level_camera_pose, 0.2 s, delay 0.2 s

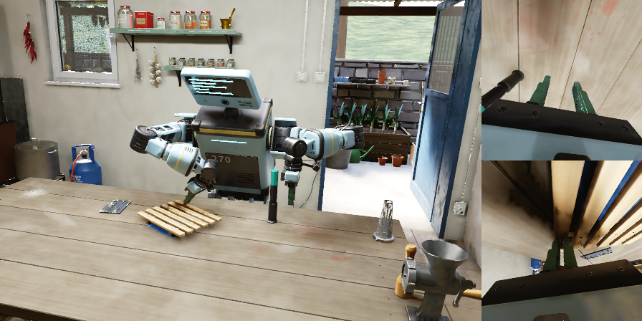R -228 634 1614, -51 81 29, -49 0 -87, 8. L 210 519 1358, 0 100 0, -24 0 -97, 44. Base. Camera 691, 1 26 97, 100 -3 0
R443659653449581529451500413008 L553630590500600500476500403044 B500500500

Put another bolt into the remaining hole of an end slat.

R443659653449581529451500413000 L552630590
